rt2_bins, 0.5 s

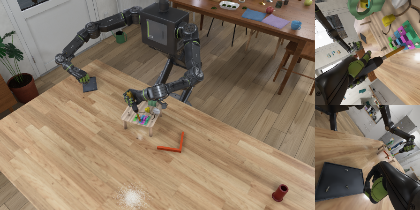R 547 -279 808, 5 22 -98, -37 91 18, 0, tips 18 39 106, 19 52 108, 6 44 69, -10 41 62, -22 40 56. L 668 216 983, 81 -39 -45, 52 82 23, 0, tips 65 -96 79, 21 -31 74, 5 -28 61, -11 -28 56, -27 -35 65. Base. Camera 1253 895 1890, -55 -43 -71, -60 80 -2

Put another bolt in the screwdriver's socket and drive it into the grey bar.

0 113 149 147 179 96 165 255 128 128 128 128 128 128 128 128 128 128 128 128 128 128 128 130 113 134 158 135 127 255 128 128 128 128 128 128 128 128 128 128 128 128 128 128 128 128 128 128
